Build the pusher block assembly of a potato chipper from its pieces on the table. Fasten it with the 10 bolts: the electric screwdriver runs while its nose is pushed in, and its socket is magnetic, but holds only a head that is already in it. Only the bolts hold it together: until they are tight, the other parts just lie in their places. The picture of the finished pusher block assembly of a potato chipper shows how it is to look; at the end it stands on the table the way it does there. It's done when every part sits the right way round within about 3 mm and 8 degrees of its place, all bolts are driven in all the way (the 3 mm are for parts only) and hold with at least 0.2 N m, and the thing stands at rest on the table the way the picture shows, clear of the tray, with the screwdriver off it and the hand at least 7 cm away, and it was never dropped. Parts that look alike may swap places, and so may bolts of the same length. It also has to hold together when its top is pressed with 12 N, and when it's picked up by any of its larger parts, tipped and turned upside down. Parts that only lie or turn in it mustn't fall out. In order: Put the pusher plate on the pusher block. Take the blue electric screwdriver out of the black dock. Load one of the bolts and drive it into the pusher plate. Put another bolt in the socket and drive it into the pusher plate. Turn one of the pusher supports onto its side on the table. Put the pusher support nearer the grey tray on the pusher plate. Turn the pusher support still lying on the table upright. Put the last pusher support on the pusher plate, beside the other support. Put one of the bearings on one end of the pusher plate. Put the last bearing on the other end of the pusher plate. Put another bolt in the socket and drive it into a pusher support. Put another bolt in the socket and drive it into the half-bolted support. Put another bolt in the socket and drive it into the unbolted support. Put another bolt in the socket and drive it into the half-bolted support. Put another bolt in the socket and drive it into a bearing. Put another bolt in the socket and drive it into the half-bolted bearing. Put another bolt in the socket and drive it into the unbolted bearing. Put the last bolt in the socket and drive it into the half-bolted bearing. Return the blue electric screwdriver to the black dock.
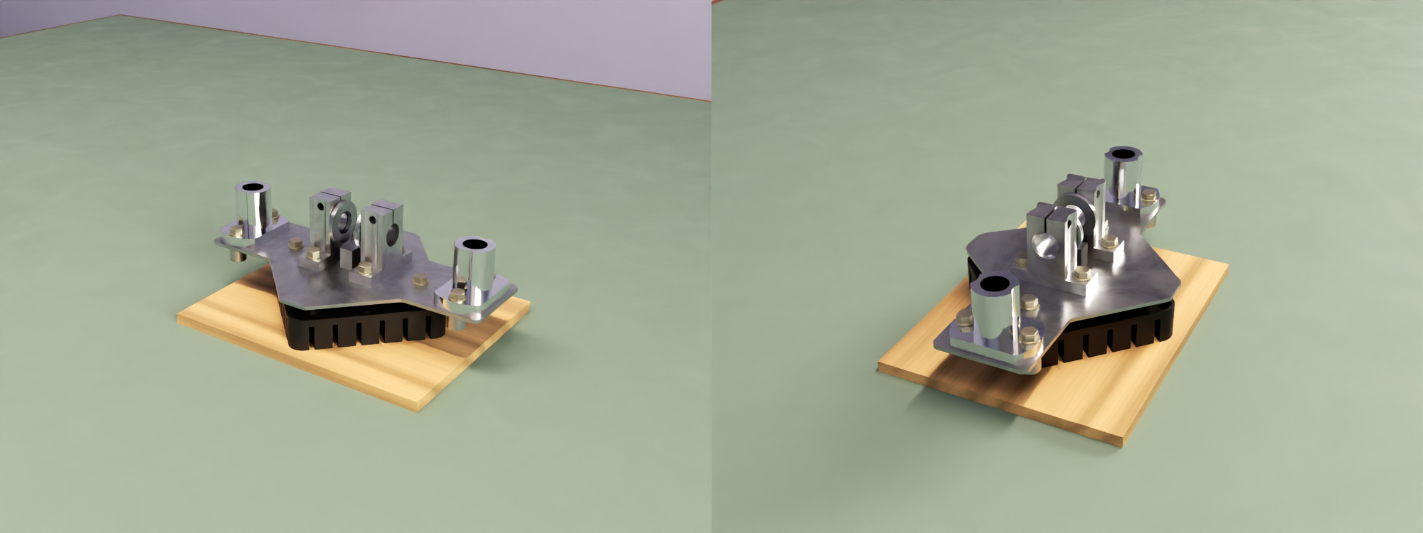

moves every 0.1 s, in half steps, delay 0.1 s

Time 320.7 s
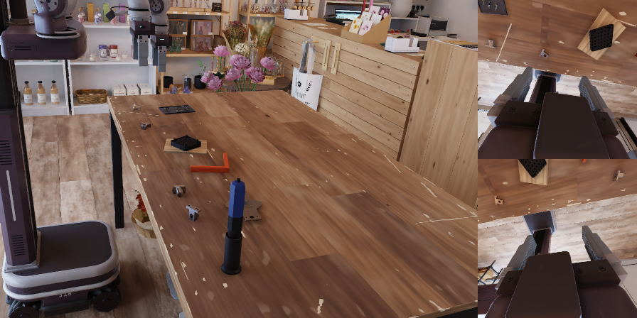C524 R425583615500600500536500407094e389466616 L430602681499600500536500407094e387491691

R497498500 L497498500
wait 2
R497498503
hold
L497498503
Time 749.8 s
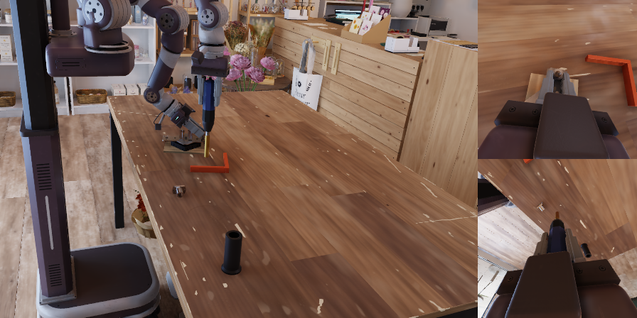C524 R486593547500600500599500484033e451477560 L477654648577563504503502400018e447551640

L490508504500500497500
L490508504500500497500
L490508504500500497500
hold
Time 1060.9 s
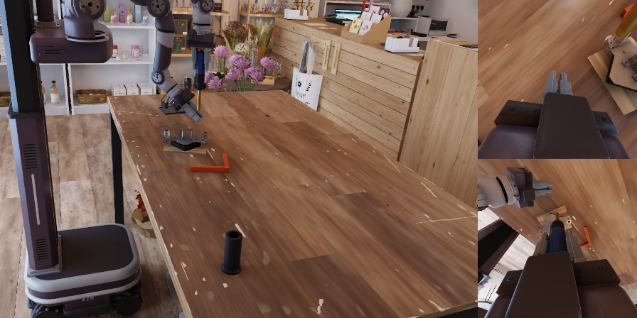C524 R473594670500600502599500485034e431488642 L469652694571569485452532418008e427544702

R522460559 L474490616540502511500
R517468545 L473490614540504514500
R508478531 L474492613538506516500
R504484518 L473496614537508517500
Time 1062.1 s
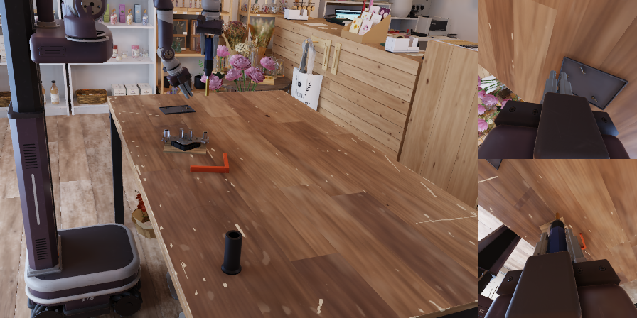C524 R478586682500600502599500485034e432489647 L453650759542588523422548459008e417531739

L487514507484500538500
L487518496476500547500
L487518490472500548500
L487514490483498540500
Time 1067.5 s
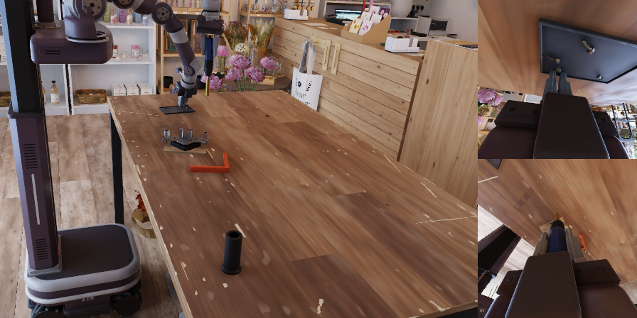C524 R478586682500600502599500485034e432489647 L443665771477588542412499453008e422555731

L497498497500500500503
L499498499500500500503
L499498499500500500496
hold
hold
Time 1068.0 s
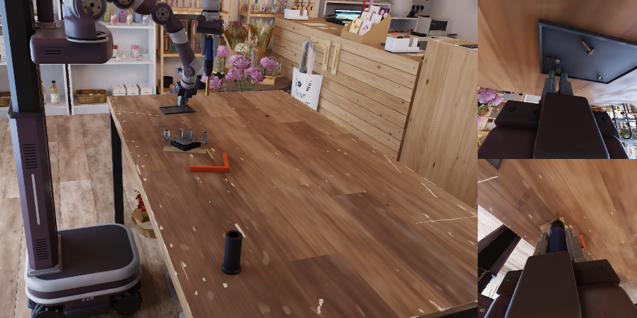C524 R478586682500600502599500485034e432489647 L443665771477588542412499453011e422556731

hold
hold
hold
hold
L497500497496500499500
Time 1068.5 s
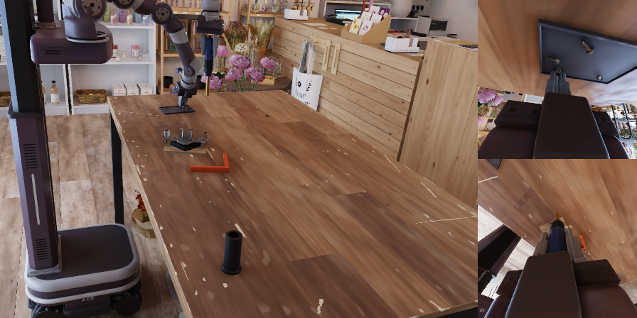C524 R478586682500600502599500485034e432489647 L443665771477588542412499453005e422556731

L499502496492500497500
L500500492483500494500
L500502489475498491500
L503502489472498489500
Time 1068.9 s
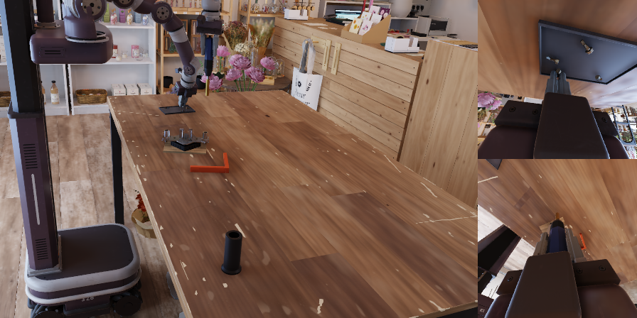C524 R478586682500600502599500485034e432489647 L443666770479592534412497453005e421553735

L504504487472500486500
L504504487475500483500
L503502489479500484500
L504502490484500487500
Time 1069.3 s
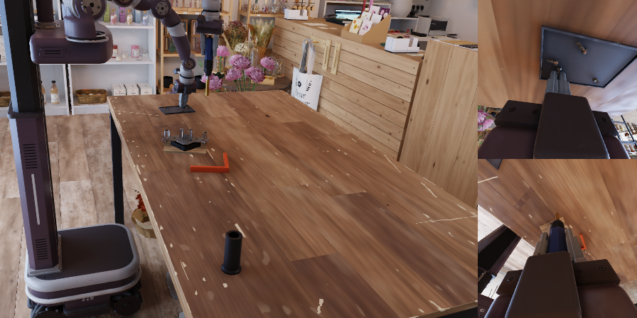C524 R478586682500600502599500485034e432489647 L444666768490598515412498453005e418550741

L503500494492500491500
L501500496496500496500
hold
hold
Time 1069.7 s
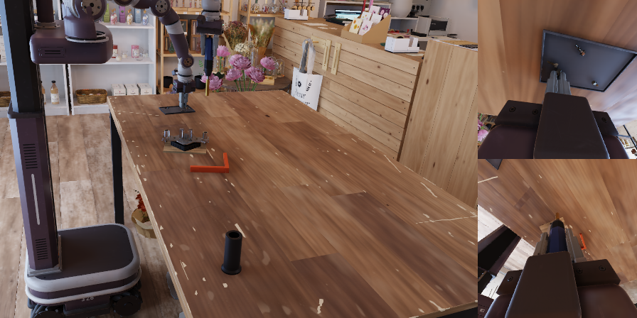C524 R478586682500600502599500485034e432489647 L445667767495599509412499453005e417549743

hold
hold
L497500497500500500495
hold
hold
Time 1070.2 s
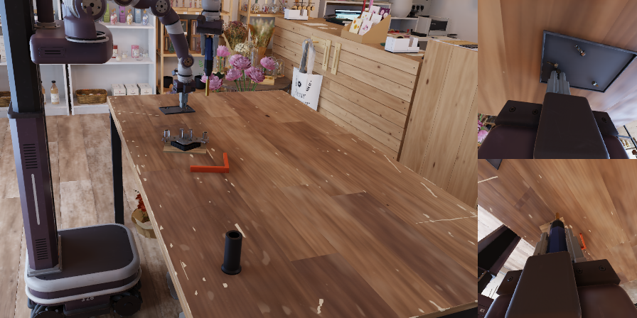C524 R478586682500600502599500485034e432489647 L445667767495600509412500453003e417549743

hold
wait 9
L499496499
L499484499
L501472499500500497500
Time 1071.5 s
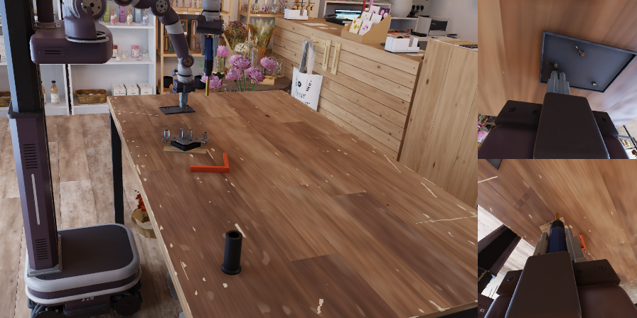C524 R478586682500600502599500485034e432489647 L445666767495600508412499453003e417548743

L501468499499500493500
L503468497496500487500
L501468496493502484500
L503466497497502480500
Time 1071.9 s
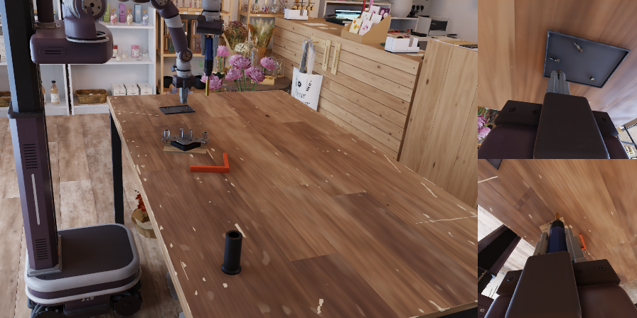C524 R478586682500600502599500485034e432489647 L446659767503600506412506454003e417540745

L507466504511500469500
L508466509527500459500
L510466507533500456500e499474499
Re503502503 L511470497528500458500
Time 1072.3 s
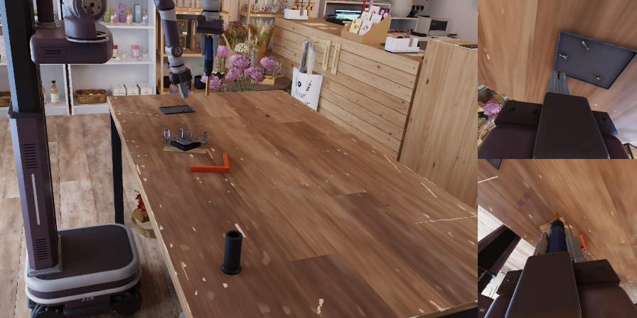C524 R478586682500600502599500485034e432489647 L448653768529594521417535457003e415532745

L511476480514494466500
L513484453500490472500
L524482422490484467500
L530486397483480458500
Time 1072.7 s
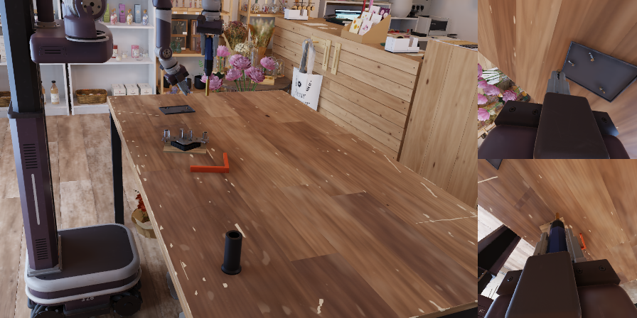C524 R478586683500600502599500485034e432489647 L451649760547584528431555453003e417531740

L538484383476480450500
L543484378469482449500
L543482376463484449500
L540482376458488452500
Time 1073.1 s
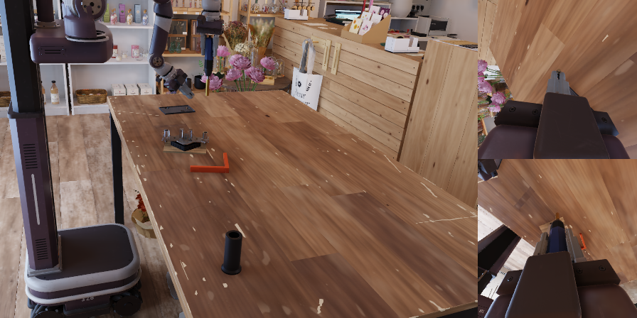C524 R478586682500600502599500485034e432489647 L460645736571567522461563433003e423537725

L537482373452492452500
L534482376448496456500
L533482374442500459500e513552428
Re501502501 L531482376439504462500
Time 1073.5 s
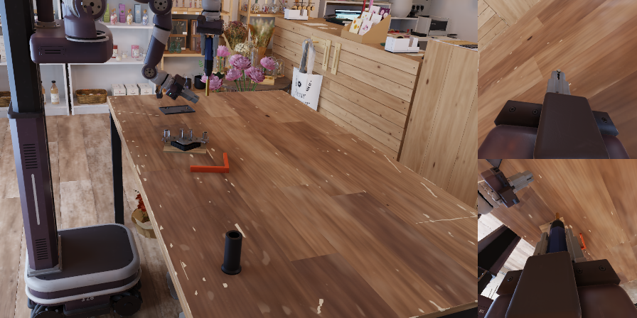C524 R478586682500600502599500485034e431490647 L468641711588546506483543411003e426546708

L530480374438506466500
L529480378439508470500
L524488394452510477500
L524488414465510484500
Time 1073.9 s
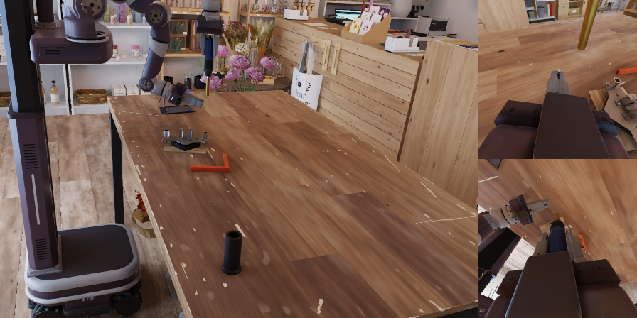C524 R478586682500600502599500485034e432489647 L474637687596524488485508401003e425555693

L517492441480506491500
L509494466
hold
L499498496
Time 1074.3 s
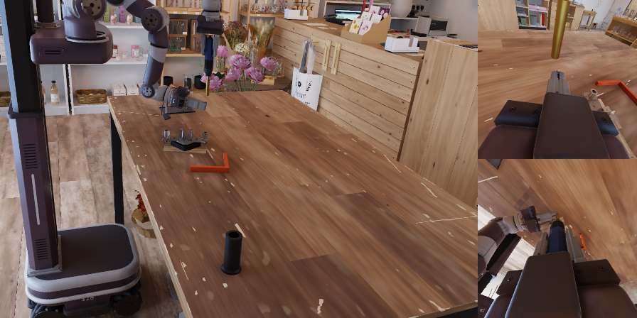C524 R478586682500600502599500485034e432489647 L477636678597519484483501401003e424557687

hold
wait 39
R496502496
R496508490
R494514486
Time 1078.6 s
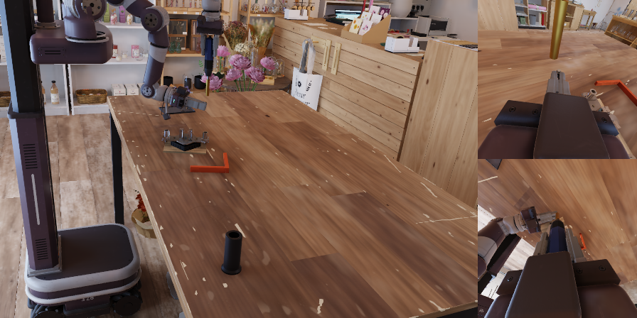C524 R478587682500600502599500485034e432489647 L477636678597519483483501401003e424557687

R493516487
R494512492
R496508496
R496506499 L497496500
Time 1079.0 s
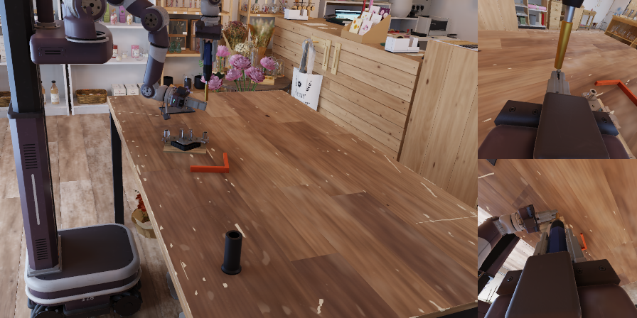C524 R477591679500600502599500485034e433490646 L477636678597519483483501401003e424557687

R497504500
R497502500
hold
hold
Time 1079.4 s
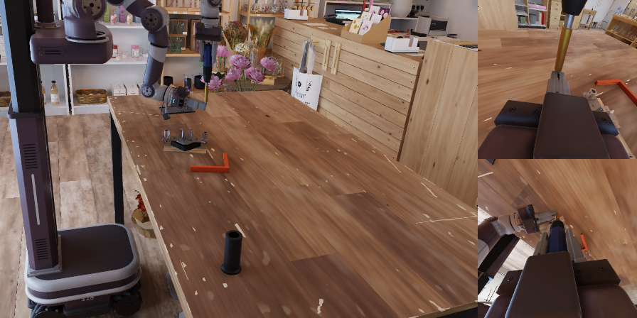C524 R477592679500600502599500485034e433491647 L477636678597520483483501401003e425556687

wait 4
R497498500
R497494500
R497492497
hold
hold
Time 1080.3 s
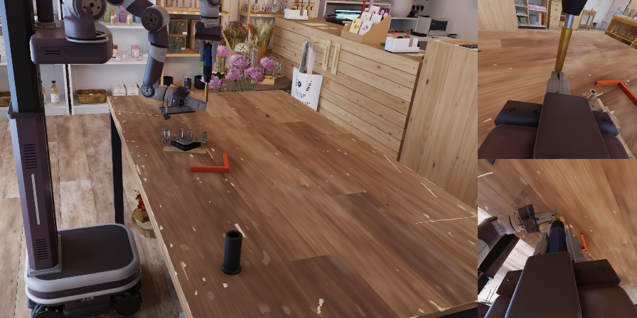C524 R477592679500600502599500485034e433490646 L477636678597519483483501401003e425556687

R497498500
R497502500
R497506500
R497506500
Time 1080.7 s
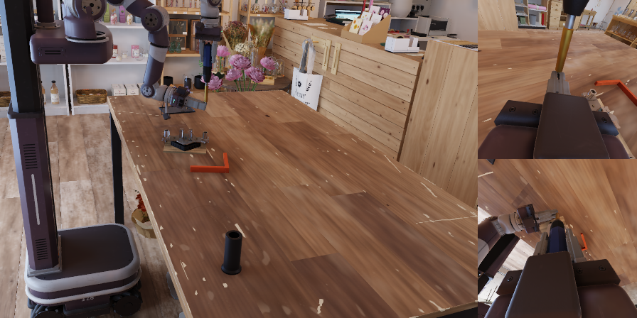C524 R477592679500600502599500485034e433491646 L477636678597520483483501401003e425556687

R497506500
R497506500
hold
R494500500
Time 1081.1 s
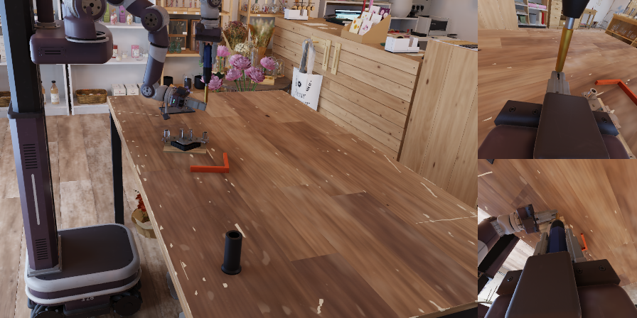C524 R477593679501600502599500485034e433491647 L477637678596520484483501401003e425556687

R494496500
R494496500
hold
hold
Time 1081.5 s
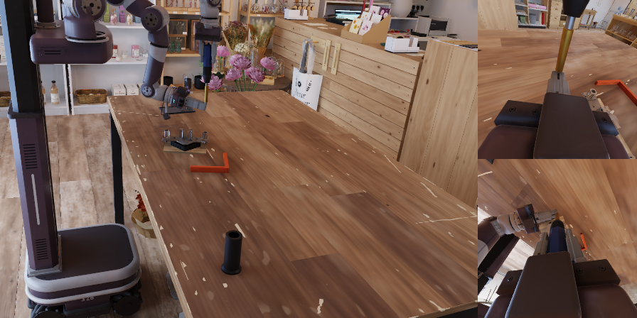C524 R477592679501600502599500485034e433491647 L477636678597520484483500401002e425556687

hold
hold
hold
R497496500
R497494500
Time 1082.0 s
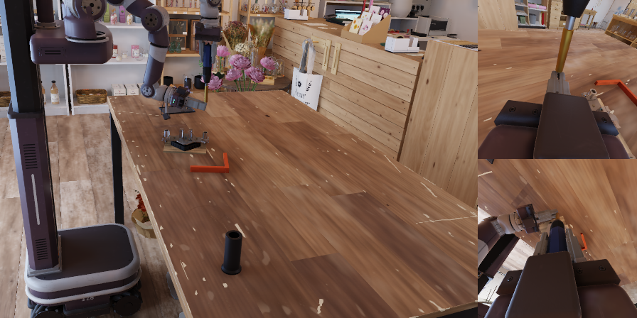C524 R477592679500600502599500485034e433491647 L477636678597520483483501401003e425556687

R497488503
R497482506
R500476508
R503474511
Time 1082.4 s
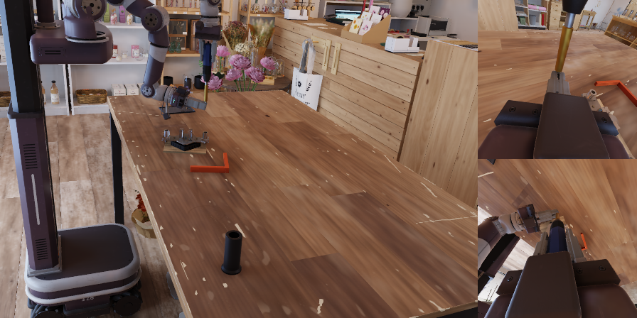C524 R477590680500600502599500485034e432490646 L477636678597519483483501401003e425556687

R503476511
R501482510 L497500500
R499488507
R497492503
